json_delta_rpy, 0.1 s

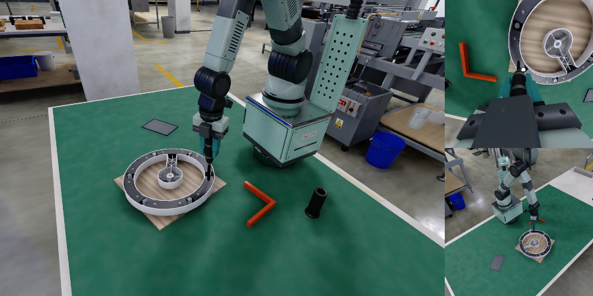R 352 45 165, -1 -1 -100, 59 -81 0, 29. Camera 659 572 616, -45 -68 -58, -85 52 6

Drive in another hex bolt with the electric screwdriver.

{"arm": {"position": {"x": 0.4, "y": -0.4, "z": -0.2}, "grip": 0.00}}
